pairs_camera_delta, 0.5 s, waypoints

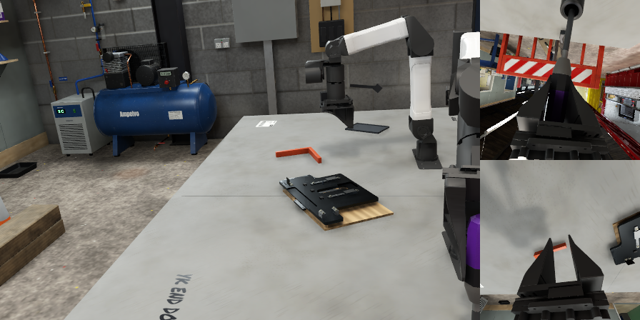R 361 -118 1518, 9 94 32, -6 33 -94, 30. L 275 129 532, -25 83 -49, 91 4 -41, 30. Camera 540, -10 -94 -32

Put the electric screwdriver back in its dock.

R: position x=+0 y=+0 z=+0 rotation rx=+0.0 ry=+0.0 rz=+0.1 | L: position x=+6 y=+57 z=+23 rotation rx=+1.4 ry=+0.3 rz=-0.3 grip=-10
